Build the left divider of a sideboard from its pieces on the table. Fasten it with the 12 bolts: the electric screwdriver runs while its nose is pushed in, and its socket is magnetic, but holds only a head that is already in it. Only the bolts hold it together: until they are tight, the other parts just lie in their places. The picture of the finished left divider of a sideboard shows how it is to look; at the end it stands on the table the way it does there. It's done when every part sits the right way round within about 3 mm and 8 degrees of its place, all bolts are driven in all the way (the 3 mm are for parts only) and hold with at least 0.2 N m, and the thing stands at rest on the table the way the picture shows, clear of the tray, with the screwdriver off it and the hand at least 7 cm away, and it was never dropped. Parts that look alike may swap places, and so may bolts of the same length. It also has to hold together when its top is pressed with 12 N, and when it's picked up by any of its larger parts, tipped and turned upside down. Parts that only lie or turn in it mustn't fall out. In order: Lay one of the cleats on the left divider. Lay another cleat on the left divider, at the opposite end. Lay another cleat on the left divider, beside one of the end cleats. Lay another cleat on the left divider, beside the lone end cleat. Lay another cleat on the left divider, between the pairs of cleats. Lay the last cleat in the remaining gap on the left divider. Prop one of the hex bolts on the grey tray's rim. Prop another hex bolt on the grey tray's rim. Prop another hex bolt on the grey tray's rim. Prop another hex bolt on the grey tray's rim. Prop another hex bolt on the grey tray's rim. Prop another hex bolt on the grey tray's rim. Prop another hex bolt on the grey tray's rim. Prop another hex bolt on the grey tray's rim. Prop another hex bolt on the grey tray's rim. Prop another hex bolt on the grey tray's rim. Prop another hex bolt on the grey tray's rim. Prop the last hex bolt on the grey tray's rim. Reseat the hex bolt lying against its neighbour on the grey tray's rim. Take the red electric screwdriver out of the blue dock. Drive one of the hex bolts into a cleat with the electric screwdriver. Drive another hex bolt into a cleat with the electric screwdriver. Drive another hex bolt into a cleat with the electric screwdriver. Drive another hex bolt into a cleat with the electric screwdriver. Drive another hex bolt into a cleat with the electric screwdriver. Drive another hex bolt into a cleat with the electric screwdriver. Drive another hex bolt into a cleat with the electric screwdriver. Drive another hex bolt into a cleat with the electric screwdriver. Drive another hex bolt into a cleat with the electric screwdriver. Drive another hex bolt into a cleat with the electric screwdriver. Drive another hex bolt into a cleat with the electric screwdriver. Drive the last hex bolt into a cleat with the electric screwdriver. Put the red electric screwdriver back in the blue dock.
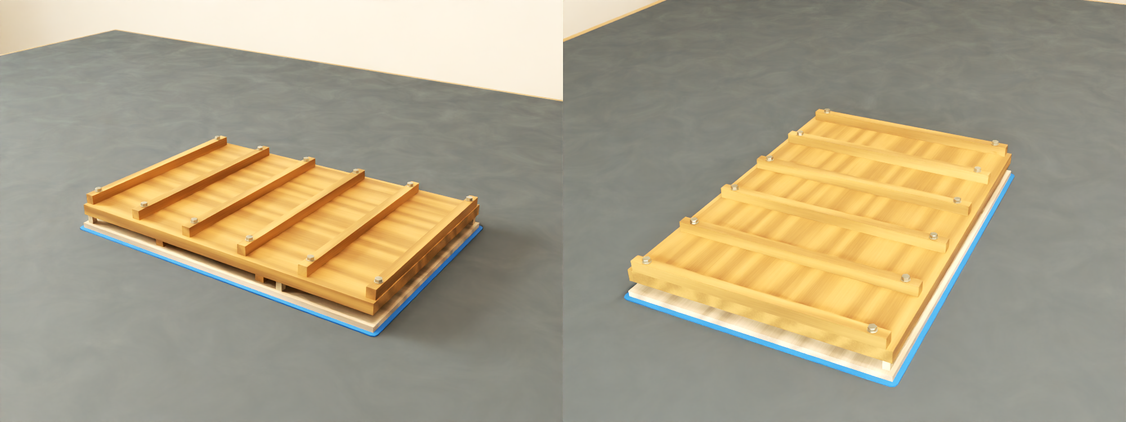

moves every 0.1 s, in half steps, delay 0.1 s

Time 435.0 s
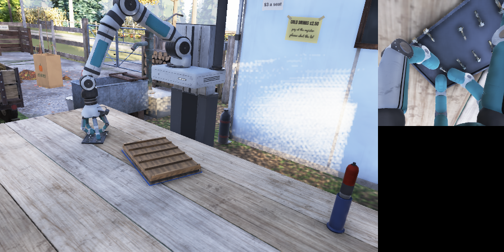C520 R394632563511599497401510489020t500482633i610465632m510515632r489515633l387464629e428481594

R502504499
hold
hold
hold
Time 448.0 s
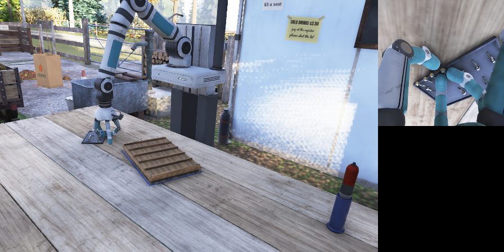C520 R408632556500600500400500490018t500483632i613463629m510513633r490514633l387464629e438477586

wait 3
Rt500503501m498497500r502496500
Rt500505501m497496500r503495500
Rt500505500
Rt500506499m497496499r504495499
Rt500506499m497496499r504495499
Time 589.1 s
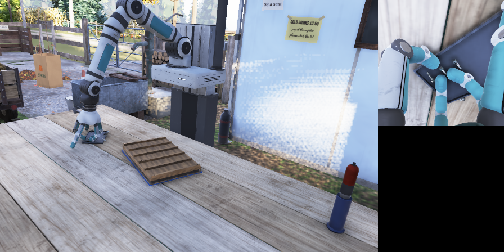C520 R390633543490599499599510508019t500483633i609465632m510514633r490515632l387463629e435484583

Rt500505500m497496500r503496500
Rt500505500m497496500r503496500
Rt500505500m497496500r503496500
Rt500505500m497496500r503496500
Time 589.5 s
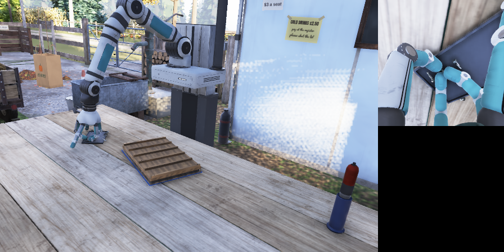C520 R390633543490599499599510508007t500489633i609465632m507509633r492510633l387463629e435484583

Rt500501499m500500499r504496499
Rt500500499m500501499r504495500
Rr505494501
Rt500503499i502499498m496497498r502499498l502501502
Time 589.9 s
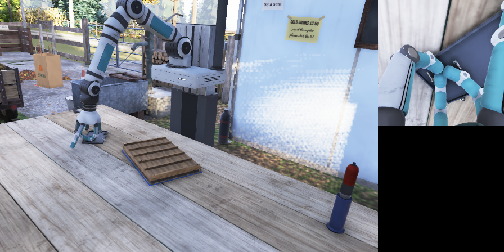C520 R390633543490599499599510508003t500491632i609465632m508508634r495506634l387463629e435484583

Ri500499500r501501497l505502505
Ri499500501l506502505
Ri499500501l506502505
Ri498501501l503501503
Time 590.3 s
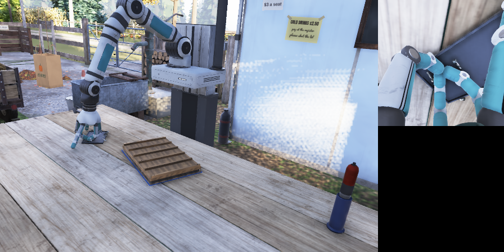C520 R390633543490599499599510508001t500493632i609464633m507508634r493506633l391464633e435484583

R501490502500504500500l504501503
R501464502500510500500i499501501
R504452505499528498500i496502503l502501501
R512464511499558498500l502501501
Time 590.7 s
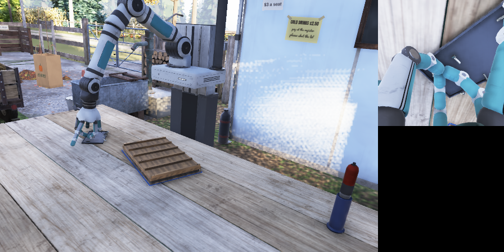C520 R390630543490599500599510504001t500494632i606465634m506507634r493507633l396466637e436482584

R518484515499582498500i497501502m497498498
R517494513499590496500i498500502
R515498514499592496500
R516500516497592499500r504499498
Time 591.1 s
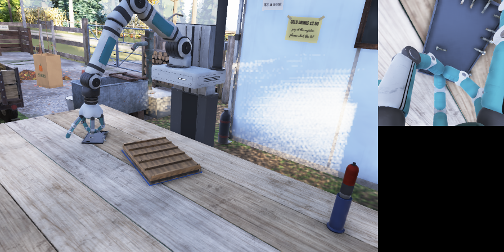C520 R394625546493600504583508444001t500494632i604466637m506507634r493507633l398467638e438478585

R517500518497592499500i502499498m497499498
R517498518497592497500i504499497
R516498516497592497500m496499498
R516498516497592499500
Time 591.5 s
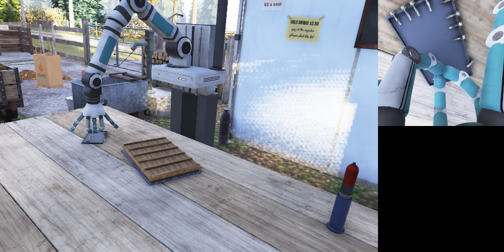C520 R398625550498600505527505404001t500494632i603466637m506507634r493507634l398467638e438477586

R516498516498592501500
R518498515496590501500
R518498515496590501500
R518498517496592501500
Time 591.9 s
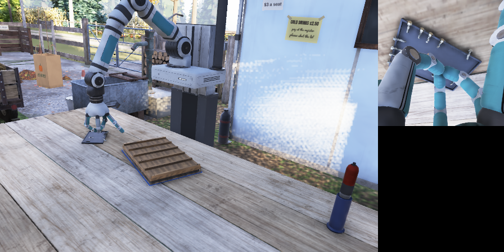C520 R401625552501600503459503409001t500494632i606466635m506507634r493507634l398467638e439475587

R518498515496592501500
R516500516498592501500m497497498
R516504516499588503500
R513510514499576503500
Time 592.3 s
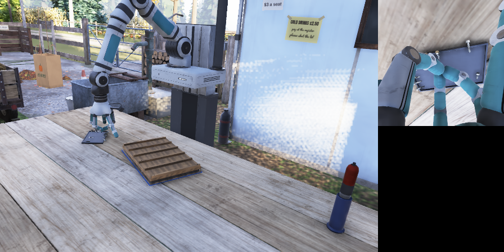C520 R405625555501600501413501450001t500494632i607465635m506507634r493507634l398467638e439473589

R512514511499556503500
R506508504500528500500
R503502503500508500500
hold
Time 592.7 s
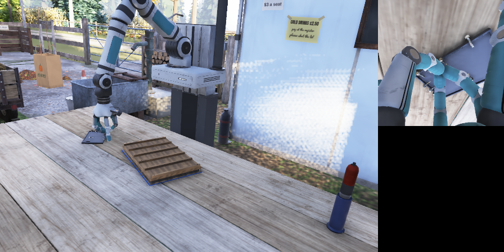C520 R407627557500600500400500490001t500494632i607465635m506507634r493507634l398467638e439473588

hold
hold
hold
hold
hold
hold
hold
hold
Rr503498497
hold
hold
hold
Rm497499498
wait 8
Rm496499498
hold
R499500498
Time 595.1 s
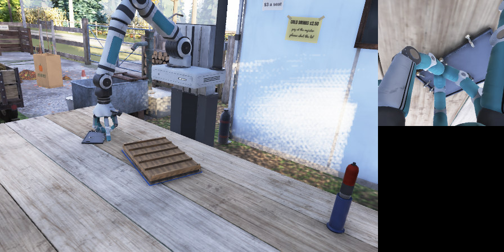C520 R407628557500600500400500490001t500494632i607465635m506507634r493507634l398467638e439473589

R506504485
R512510473r504498498
R511514477
R505514490
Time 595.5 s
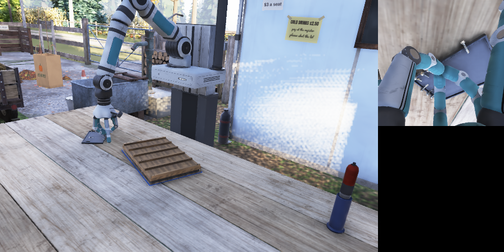C520 R408629554500600500400500490001t500494632i607465635m506507634r492507634l398467638e440475586

R502510499
R501506502
R501504502
R501504502
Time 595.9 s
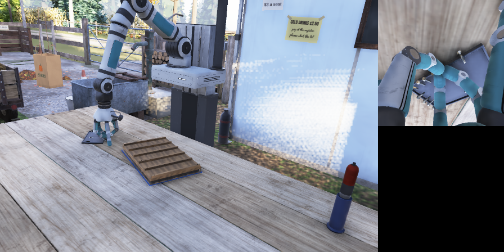C520 R409632552500600500400500490001t500494632i607465635m506507634r493506634l398467638e440477584

hold
hold
hold
hold
